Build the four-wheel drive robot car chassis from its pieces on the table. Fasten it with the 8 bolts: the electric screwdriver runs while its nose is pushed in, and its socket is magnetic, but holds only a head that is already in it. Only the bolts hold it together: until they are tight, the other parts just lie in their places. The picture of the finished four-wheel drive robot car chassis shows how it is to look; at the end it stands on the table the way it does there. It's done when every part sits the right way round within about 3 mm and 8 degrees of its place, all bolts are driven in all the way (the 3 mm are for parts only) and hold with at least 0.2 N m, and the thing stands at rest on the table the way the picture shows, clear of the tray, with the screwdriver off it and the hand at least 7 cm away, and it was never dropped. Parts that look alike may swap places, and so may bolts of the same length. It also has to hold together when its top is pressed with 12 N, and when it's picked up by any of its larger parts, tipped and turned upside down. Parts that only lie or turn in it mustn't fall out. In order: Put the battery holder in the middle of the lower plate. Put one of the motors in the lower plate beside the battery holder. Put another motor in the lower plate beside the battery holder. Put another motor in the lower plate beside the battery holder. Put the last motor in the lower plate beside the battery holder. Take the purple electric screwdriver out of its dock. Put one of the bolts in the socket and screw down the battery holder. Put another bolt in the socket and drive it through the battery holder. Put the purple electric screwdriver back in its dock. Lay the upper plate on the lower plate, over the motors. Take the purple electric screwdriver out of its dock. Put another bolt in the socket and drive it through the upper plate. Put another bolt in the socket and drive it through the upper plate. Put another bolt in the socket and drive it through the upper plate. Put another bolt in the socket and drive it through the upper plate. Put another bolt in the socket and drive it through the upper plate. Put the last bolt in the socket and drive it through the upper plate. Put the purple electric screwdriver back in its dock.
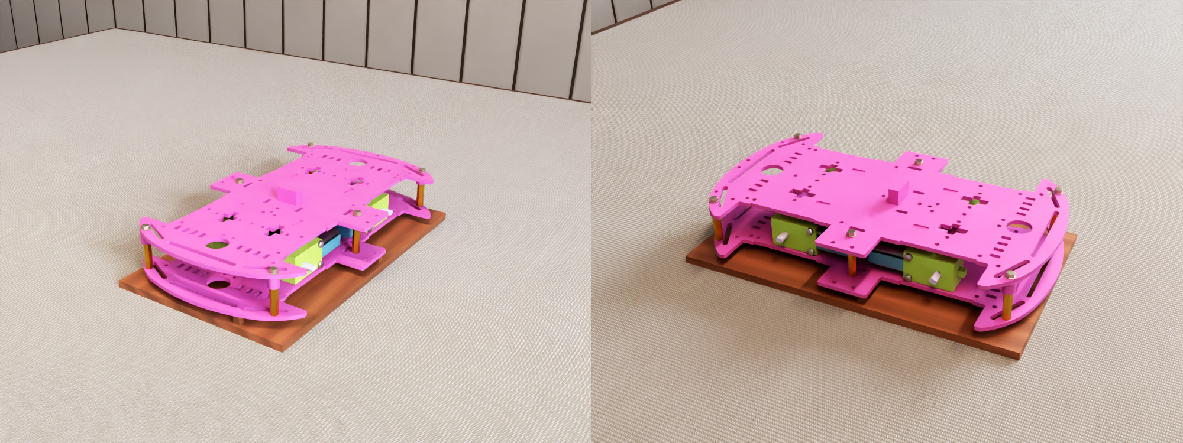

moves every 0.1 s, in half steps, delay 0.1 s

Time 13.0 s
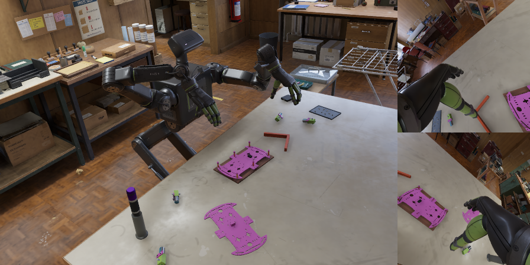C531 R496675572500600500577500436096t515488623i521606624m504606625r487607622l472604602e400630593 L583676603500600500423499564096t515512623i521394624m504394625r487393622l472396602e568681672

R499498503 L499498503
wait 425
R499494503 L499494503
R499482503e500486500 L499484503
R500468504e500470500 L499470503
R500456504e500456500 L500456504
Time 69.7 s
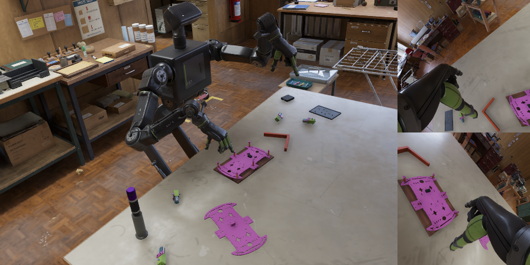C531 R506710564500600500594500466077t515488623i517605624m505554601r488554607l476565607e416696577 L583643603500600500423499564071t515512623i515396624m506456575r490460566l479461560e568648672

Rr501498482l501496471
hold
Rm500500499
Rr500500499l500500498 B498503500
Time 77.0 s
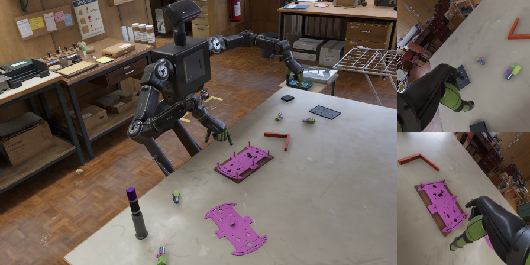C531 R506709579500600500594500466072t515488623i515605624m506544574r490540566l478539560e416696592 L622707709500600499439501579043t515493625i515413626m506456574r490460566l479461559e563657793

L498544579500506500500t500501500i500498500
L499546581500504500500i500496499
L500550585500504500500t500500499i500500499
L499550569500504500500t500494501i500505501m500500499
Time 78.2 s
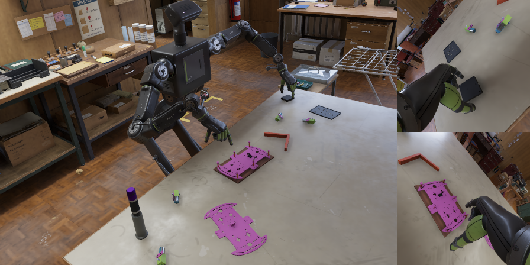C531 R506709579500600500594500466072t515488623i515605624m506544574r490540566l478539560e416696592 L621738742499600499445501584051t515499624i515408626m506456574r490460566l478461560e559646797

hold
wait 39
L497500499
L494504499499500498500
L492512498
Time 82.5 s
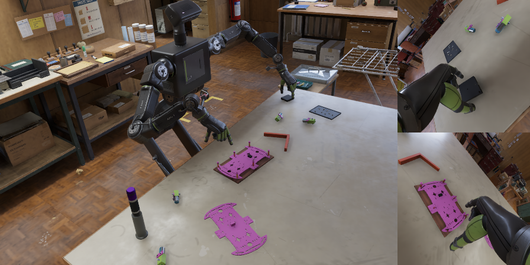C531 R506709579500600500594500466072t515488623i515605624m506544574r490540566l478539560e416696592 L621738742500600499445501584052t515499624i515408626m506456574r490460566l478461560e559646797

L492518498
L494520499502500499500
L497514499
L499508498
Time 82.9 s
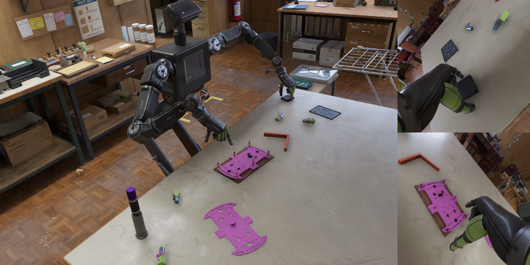C531 R506709579500600500594500466072t515488623i515605624m506544574r490540566l478539560e416696592 L620742742500600499445501584052t515499624i515408626m506456574r490460566l478461560e559648797

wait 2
Lt500499500
Lt500495500i500504500
hold
Lt500495500i500504500
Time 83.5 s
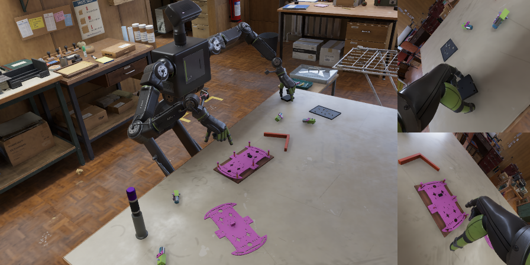C531 R506709579500600500594500466072t515488623i515605624m506544574r490540566l478539560e416696592 L620743741501600499445501584049t515497624i515410626m506456574r490460566l478461560e560649796

Lt500495500i500504500
Li500504500
Lt500496500i500504500
Lt500496500i500504500
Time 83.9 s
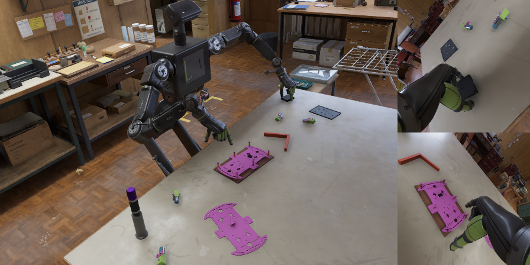C531 R506709579500600500594500466072t515488623i515605624m506544574r490540566l478539560e416696592 L620743741501600499445501584041t515491624i515414626m506456574r490460566l478461560e560649797

Lt500496500i500504500
Lt500496500i500504500
Lt500497500i500505500
Lt500497500i500505500
Lt501500500i500501500
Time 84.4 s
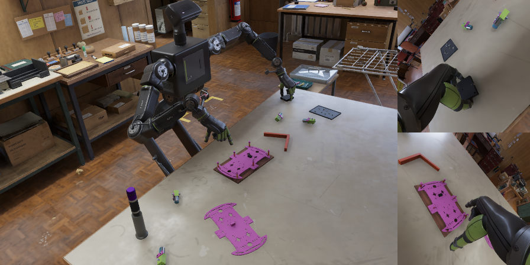C531 R506709579500600500594500466072t515488623i515605624m506544574r490540566l478539560e416696592 L620743741501600499445501584034t515487624i515419626m506456574r490460566l478461560e560649797

Lt501493499i501507499m500500498r500500499l500500499
Lt501486498i501513498m500500497r500500497l501500497
Lt501482498i502517498m500500497
Li501516498m500500497r500500497
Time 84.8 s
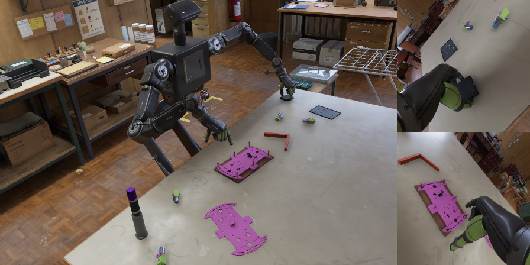C531 R506709579500600500594500466072t515488623i515605624m506544574r490540566l478539560e416696592 L620743741501600499445501584032t515486624i515421625m506456572r490460564l479461558e560649797

Lt500481497i501518497m500500497r500500497l501500497
Lm500500497
L497492499m500500497r500500497
L497486499t501482497m500500497r500500497l500500498
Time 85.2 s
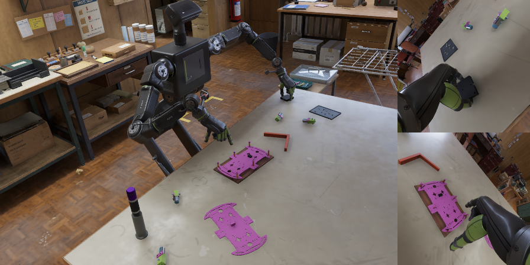C531 R506709579500600500594500466072t515488623i515605624m506544574r490540566l478539560e416696592 L620743741500600499445501584031t515485624i515421625m506456569r490460561l479461555e560649797

L499480498m500500497l500500498
L498474497m500500497r500499497l500499498
L499472498m500500497l500499498
L499476498m500499498
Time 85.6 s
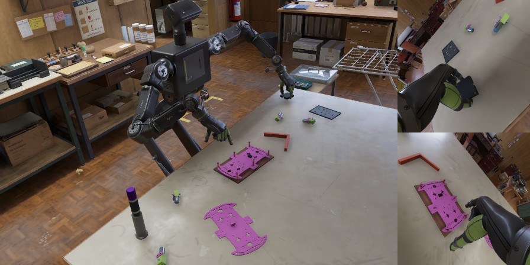C531 R506709579500600500594500466072t515488623i515605624m506544574r490540566l478539560e416696592 L620739741501600499445501584032t515485624i514421625m506456565r490460558l479460553e559647797

L499484498m500499498r500499499l500499499
hold
Lr499499499l500499499
Lr499499499
hold
Lr500498499
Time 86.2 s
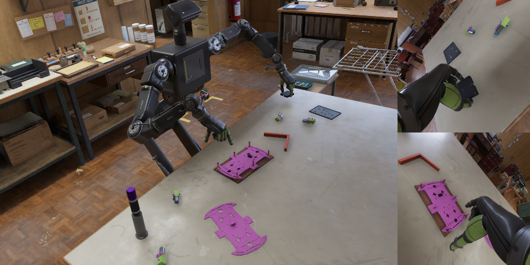C531 R506709579500600500594500466072t515488623i515605624m506544574r490540566l478539560e416696592 L620737741501600499445501584032t515485624i514421625m506455563r490457556l478459551e558645797

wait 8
Lt500482497
hold
hold
Li503519497
Lt501482497
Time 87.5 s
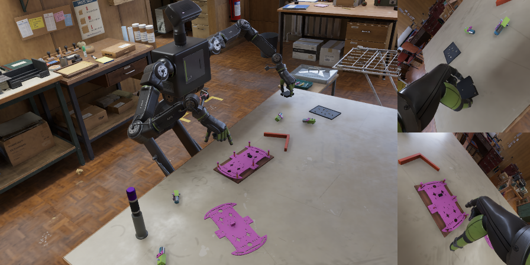C531 R506709579500600500594500466072t515488623i515605624m506544574r490540566l478539560e416696592 L620737741500600499445501584032t514485624i514421625m506455563r490457556l478459551e558645797

hold
hold
Lt502482497
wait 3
Li501518497
hold
Lt502482497
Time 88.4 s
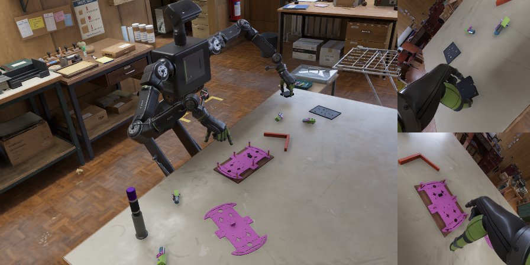C531 R506709579500600500594500466072t515488623i515605624m506544574r490540566l478539560e416696592 L620737741501600499445501584032t514485624i516421625m506455563r490457556l478459551e558645797

hold
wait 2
Lt502482497
hold
hold
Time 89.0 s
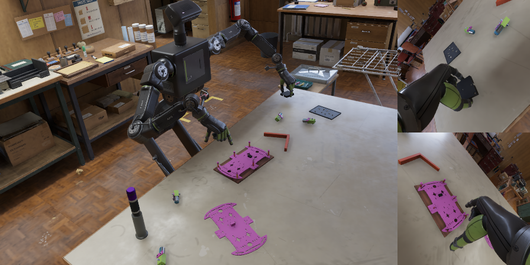C531 R506709579500600500594500466072t515488623i515605624m506544574r490540566l478539560e416696592 L620737741501600499445501584032t515485624i516421625m506455563r490457556l478459551e558645797

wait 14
Lt502482497
hold
hold
hold
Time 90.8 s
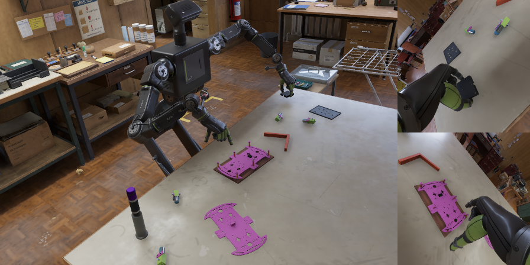C531 R506709579500600500594500466072t515488623i515605624m506544574r490540566l478539560e416696592 L620737741501600499445501584032t515485624i516421625m506455563r490457556l478459551e558645797

hold
hold
hold
hold
hold
Lt501482497
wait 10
L498492501
L498484501497502499500
L499470498493508497500
L496452493489514498500
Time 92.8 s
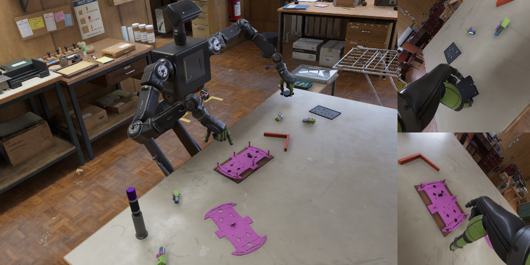C531 R506709579500600500594500466072t515488623i515605624m506544574r490540566l478539560e416696592 L620735741501600498446502584032t515485624i516421625m506455563r490457556l478459551e558644798

R500498500503500501500 L485442481486520497500
R504498502507502503500 L469444458481526496500
R513500506513504506500t500501500i500499500 L458454437478528495500
R523502509521508508500 L452468421481526496500
